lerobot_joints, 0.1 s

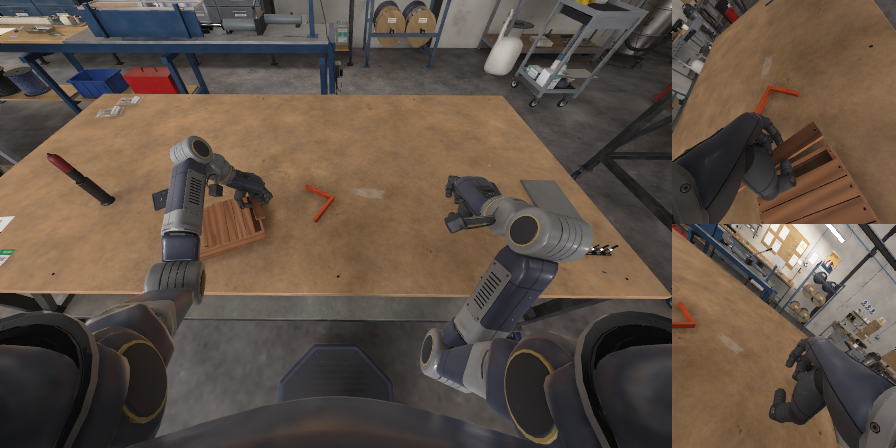R joints 18 16 5 133 18 -93 -12, 446 -270 254, 34 1 -94, 94 0 34, 22, tips 17 21 107, 17 73 108, 6 44 74, -10 40 66, -21 39 60. L joints 29 49 -25 61 47 -95 -65, 569 259 108, -7 12 -99, -42 90 14, 10, tips 17 -30 106, 18 -64 107, 6 -45 63, -10 -43 56, -21 -42 51. Torso joints 579. Base. Head 0 55. Camera 106 0 669, 57 0 -82, 0 -100 0
{"right_j1.pos": 17.7, "right_j2.pos": 15.7, "right_j3.pos": 5.0, "right_j4.pos": 132.7, "right_j5.pos": 18.4, "right_j6.pos": -93.5, "right_j7.pos": -12.5, "right_grip.pos": 23, "right_thumb_x.pos": 16.8, "right_thumb_y.pos": 21.4, "right_thumb_z.pos": 106.6, "right_index_x.pos": 16.9, "right_index_y.pos": 72.6, "right_index_z.pos": 107.7, "right_middle_x.pos": 6.2, "right_middle_y.pos": 43.8, "right_middle_z.pos": 73.9, "right_ring_x.pos": -9.6, "right_ring_y.pos": 39.9, "right_ring_z.pos": 65.9, "right_little_x.pos": -21.0, "right_little_y.pos": 38.8, "right_little_z.pos": 59.6, "left_j1.pos": 28.7, "left_j2.pos": 49.0, "left_j3.pos": -25.1, "left_j4.pos": 60.9, "left_j5.pos": 47.3, "left_j6.pos": -95.3, "left_j7.pos": -64.9, "left_grip.pos": 10, "left_thumb_x.pos": 17.0, "left_thumb_y.pos": -29.7, "left_thumb_z.pos": 106.0, "left_index_x.pos": 18.1, "left_index_y.pos": -64.4, "left_index_z.pos": 106.8, "left_middle_x.pos": 6.4, "left_middle_y.pos": -44.8, "left_middle_z.pos": 62.8, "left_ring_x.pos": -9.9, "left_ring_y.pos": -42.9, "left_ring_z.pos": 55.9, "left_little_x.pos": -21.4, "left_little_y.pos": -41.9, "left_little_z.pos": 51.0, "t1.pos": 578.6, "forward.pos": 0.0, "left.pos": 0.0, "turn_left.pos": 0.0, "pan.pos": -0.1, "tilt.pos": 54.9}

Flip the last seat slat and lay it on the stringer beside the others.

{"right_j1.pos": 17.7, "right_j2.pos": 15.7, "right_j3.pos": 5.0, "right_j4.pos": 132.7, "right_j5.pos": 18.3, "right_j6.pos": -93.5, "right_j7.pos": -12.5, "right_grip.pos": 23, "right_thumb_x.pos": 16.7, "right_thumb_y.pos": 21.3, "right_thumb_z.pos": 106.6, "right_index_x.pos": 16.9, "right_index_y.pos": 72.7, "right_index_z.pos": 107.7, "right_middle_x.pos": 6.3, "right_middle_y.pos": 44.0, "right_middle_z.pos": 73.7, "right_ring_x.pos": -9.7, "right_ring_y.pos": 39.9, "right_ring_z.pos": 65.5, "right_little_x.pos": -20.8, "right_little_y.pos": 38.7, "right_little_z.pos": 58.9, "left_j1.pos": 29.8, "left_j2.pos": 47.4, "left_j3.pos": -26.5, "left_j4.pos": 60.2, "left_j5.pos": 45.9, "left_j6.pos": -92.4, "left_j7.pos": -70.8, "left_grip.pos": 0, "left_thumb_x.pos": 18.3, "left_thumb_y.pos": -41.3, "left_thumb_z.pos": 101.3, "left_index_x.pos": 19.0, "left_index_y.pos": -54.0, "left_index_z.pos": 102.1, "left_middle_x.pos": 6.5, "left_middle_y.pos": -44.9, "left_middle_z.pos": 62.7, "left_ring_x.pos": -10.0, "left_ring_y.pos": -43.1, "left_ring_z.pos": 55.6, "left_little_x.pos": -21.2, "left_little_y.pos": -41.9, "left_little_z.pos": 51.2, "t1.pos": 578.5, "forward.pos": 0.1, "left.pos": -0.1, "turn_left.pos": 0.0, "pan.pos": -0.1, "tilt.pos": 54.9}
